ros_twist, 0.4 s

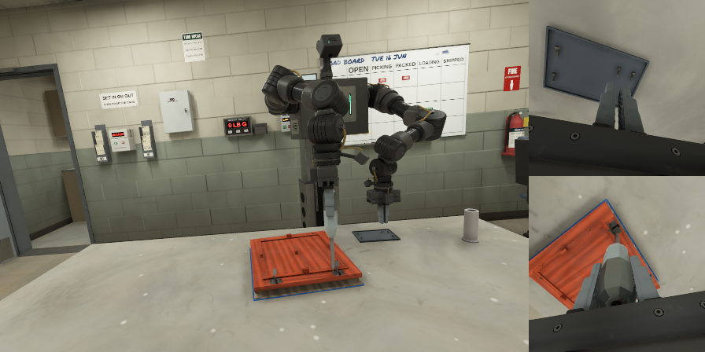R 669 -307 220, 0 0 -100, 89 -46 0, 34. L 440 21 61, 0 -1 -100, 15 99 -1, 6. Base. Camera 1255 -586 428, -97 18 -16, 20 98 -9

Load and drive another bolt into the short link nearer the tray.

right_twist: {linear: {x: 0.000, y: 0.000, z: 0.000}, angular: {x: 0.00, y: 0.00, z: 0.00}}
right_gripper: {position: 0.024}
left_twist: {linear: {x: 0.000, y: 0.000, z: -0.021}, angular: {x: 0.02, y: 0.00, z: 0.04}}
left_gripper: {position: 0.008}
cmd_vel: {linear: {x: 0.000, y: 0.000}, angular: {z: 0.000}}
